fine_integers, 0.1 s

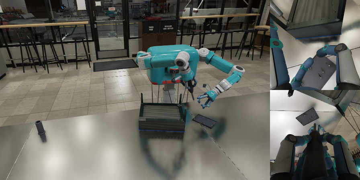R 542 -63 311, -20 40 -89, -75 53 40, 25, tips 0 -19 122, 19 0 122, 0 19 122, -19 0 122. L 484 61 126, 4 -80 -60, -91 -28 31, 14, tips 0 14 111, 95 0 110, 0 -14 111, -95 0 110. Base. Camera 1484 -544 793, -89 12 -45, 15 99 -3
54203,-6284,31094,13441,-27440,-7259,2504,0,-1895,12224,1860,0,12208,0,1949,12212,-1894,0,12207,48362,6120,12572,19545,-12206,6551,1381,0,1364,11098,9473,0,10989,0,-1356,11099,-9489,0,10979,0,0,0

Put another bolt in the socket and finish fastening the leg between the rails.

54852,-7518,32230,13697,-27889,-4944,1018,-100,705,10574,-1240,-300,10008,-500,-1455,9811,1704,-300,9505,48438,6383,11837,21564,-9570,4823,1371,0,1305,11103,9719,0,10742,0,-1305,11095,-9614,0,10860,12,1,1
